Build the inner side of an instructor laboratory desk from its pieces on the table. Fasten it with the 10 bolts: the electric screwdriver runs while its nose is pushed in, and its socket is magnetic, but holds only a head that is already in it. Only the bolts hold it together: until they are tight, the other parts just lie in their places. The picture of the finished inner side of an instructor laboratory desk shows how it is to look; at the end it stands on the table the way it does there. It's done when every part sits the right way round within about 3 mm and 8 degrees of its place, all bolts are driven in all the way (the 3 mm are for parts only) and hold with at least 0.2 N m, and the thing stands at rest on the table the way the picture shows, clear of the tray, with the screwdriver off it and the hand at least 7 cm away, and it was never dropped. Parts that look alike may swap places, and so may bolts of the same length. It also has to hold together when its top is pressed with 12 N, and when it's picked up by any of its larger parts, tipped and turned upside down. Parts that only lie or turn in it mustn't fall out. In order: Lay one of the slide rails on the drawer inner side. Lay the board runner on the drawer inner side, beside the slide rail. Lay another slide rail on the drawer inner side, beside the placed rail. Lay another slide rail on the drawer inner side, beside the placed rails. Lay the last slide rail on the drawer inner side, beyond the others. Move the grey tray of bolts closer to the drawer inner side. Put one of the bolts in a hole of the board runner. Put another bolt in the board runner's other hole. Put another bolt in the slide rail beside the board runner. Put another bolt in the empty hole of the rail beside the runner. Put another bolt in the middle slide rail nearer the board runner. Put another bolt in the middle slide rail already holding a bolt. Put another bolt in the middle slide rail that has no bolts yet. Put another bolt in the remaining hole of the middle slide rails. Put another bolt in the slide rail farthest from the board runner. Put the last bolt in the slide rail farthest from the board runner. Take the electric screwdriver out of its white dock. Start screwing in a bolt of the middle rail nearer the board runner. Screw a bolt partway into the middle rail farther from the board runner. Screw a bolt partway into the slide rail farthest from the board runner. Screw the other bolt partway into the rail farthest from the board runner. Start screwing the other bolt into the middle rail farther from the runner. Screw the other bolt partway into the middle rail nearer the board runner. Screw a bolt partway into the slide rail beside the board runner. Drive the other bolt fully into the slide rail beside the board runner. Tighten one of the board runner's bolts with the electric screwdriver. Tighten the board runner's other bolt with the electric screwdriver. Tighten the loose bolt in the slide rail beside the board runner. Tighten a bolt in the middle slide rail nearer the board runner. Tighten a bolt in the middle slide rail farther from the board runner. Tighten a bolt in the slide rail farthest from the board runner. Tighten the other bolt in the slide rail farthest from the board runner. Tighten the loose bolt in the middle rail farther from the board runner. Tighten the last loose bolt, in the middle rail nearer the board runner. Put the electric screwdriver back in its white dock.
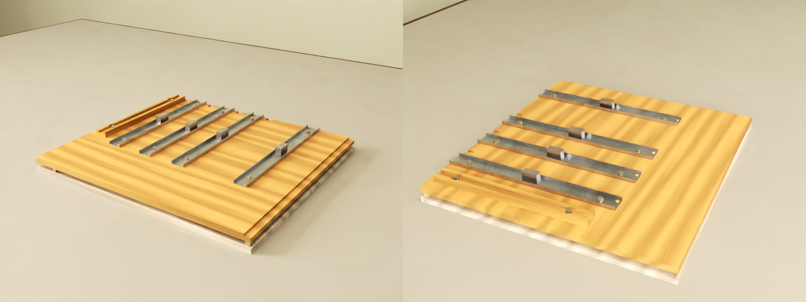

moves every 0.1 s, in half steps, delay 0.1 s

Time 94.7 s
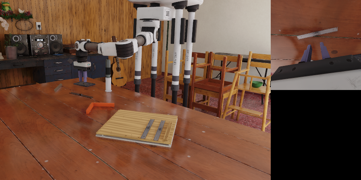C516 R415588610500600500415500552029e486528554

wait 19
R499502498
R496518495
R491538493500502500500
R486556490
R482564487e497524508
R487566488
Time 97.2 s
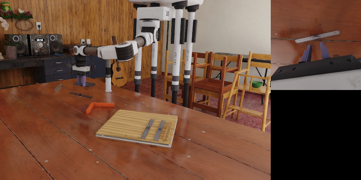C516 R413598608500600500415500553029e486533555

R490558491
R494546496
R497534499
R498518501
hold
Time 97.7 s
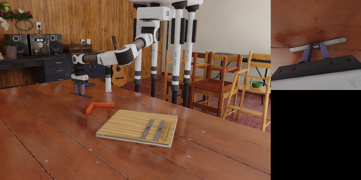C516 R411609607500600500415500553029e486539557

hold
R502500499500500500495
hold
hold
R500500500500500500495
hold
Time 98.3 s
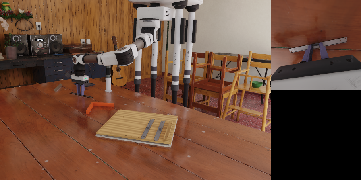C516 R411609607500600500415500553024e486539557

R500500500500500500495
hold
R500500500500500500495
hold
R500500500500500500495
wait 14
R500496500
R500478500e498482494
R502456495500498500500
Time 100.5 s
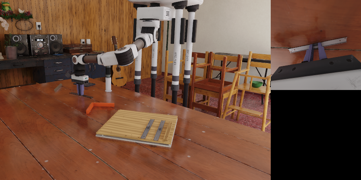C516 R411609607500600500415500553017e486537557

R516438479500492500500
R532436456500482500500
R550452434500472500500e571476468
R558472422500468500500
R562488416500466500500
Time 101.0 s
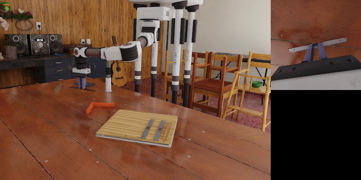C516 R419595596500600500408500539017e499531550

R564496416500464500500e593496480
R564498416500464500500
R561496414499466498500
R563496414499466498500e585494498
R563498414500464500500
